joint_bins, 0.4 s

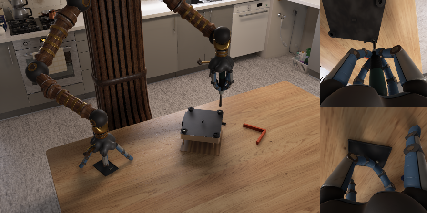R joints 63 55 -107 86 59 -76 -131, 602 -344 774, -9 3 -100, -96 27 9, 0, tips 0 -8 163, 125 0 174, 0 9 163, -125 0 174. L joints 55 50 -73 108 52 -116 51, 642 306 1051, 0 4 -100, -97 -24 -1, 23, tips 0 22 178, 15 -4 177, -7 -21 177, -29 7 178. Torso joints 488. Base. Camera 1850 -609 1832, -78 36 -51, 44 90 -4

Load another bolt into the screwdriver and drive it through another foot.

130 131 129 136 129 123 131 0 128 127 129 130 128 127 128 129 129 125 128 127 128 128 128 128 128 128 128 12 128 128 128 128 128 128 128 128 127 128 128 128 128 128 128 128
